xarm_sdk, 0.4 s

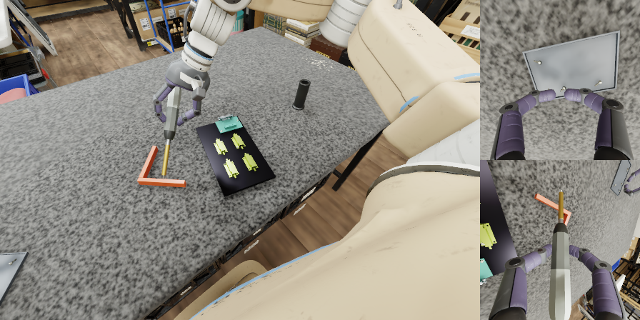R 499 -143 166, 17 50 -85, 28 80 53, 20, tips 0 -18 145, 0 19 146. L 475 353 27, -1 -3 -100, -73 68 -1, 12, tips 0 14 130, 0 -14 131. Base. Head -37 52. Camera 94 -45 496, 49 -37 -79, -60 -80 0
right.set_servo_cartesian([499.5, -143.0, 166.4, 148.0, -0.1, 161.1])
right.set_gripper_position(134)
right.move_thumb(0.0, -17.7, 145.3)
right.move_index(0.0, 18.7, 145.6)
left.set_servo_cartesian([474.7, 353.2, 26.9, -179.6, -1.6, -132.9])
left.set_gripper_position(78)
left.move_thumb(0.0, 14.4, 129.8)
left.move_index(0.0, -13.8, 130.6)
base.move(0.0, 0.0, 0.0)
head.move(-37.0, 52.0)

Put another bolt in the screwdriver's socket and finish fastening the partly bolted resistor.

right.set_servo_cartesian([490.3, -179.6, 199.7, 151.9, 25.0, 196.1])
right.set_gripper_position(34)
right.move_thumb(0.0, 15.4, 126.8)
right.move_index(0.0, -27.1, 114.8)
left.set_servo_cartesian([477.1, 362.3, 23.5, -179.7, -0.5, -134.9])
left.set_gripper_position(77)
left.move_thumb(0.0, 13.9, 130.5)
left.move_index(0.0, -13.5, 130.9)
